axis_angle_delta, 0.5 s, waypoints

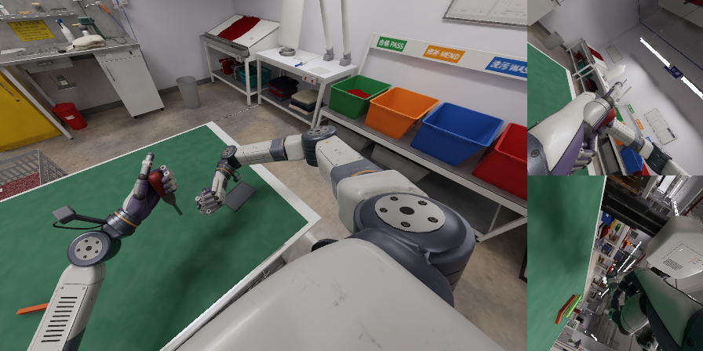R 492 -68 166, 15 97 -22, -99 14 -2, 0, tips 18 41 106, 19 53 107, 7 45 62, -10 43 56, -22 41 51. L 485 -68 334, -31 -94 16, -95 31 -1, 0, tips 67 -95 78, 21 -43 85, 5 -38 80, -11 -35 75, -30 -51 79. Base. Head -39 48. Camera 112 -49 674, 52 -42 -75, -63 -78 0

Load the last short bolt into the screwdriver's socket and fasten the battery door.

right position: 0.0 0.8 0.4; rotation: 0.91 -0.29 0.30 1.9; thumb: 0.3 1.6 -1.0; index: 0.3 -1.5 -1.2; middle: 0.0 0.0 0.0; ring: 0.0 0.0 0.0; little: 0.0 0.0 0.0
left position: -0.7 0.0 -0.2; rotation: 0.25 -0.27 -0.93 2.0; thumb: -0.3 0.0 0.1; index: 0.0 0.0 -0.6; middle: -0.1 -0.1 -0.5; ring: 0.0 -0.1 -0.3; little: 0.0 0.1 -0.1
base: 0.0 0.0 0.0
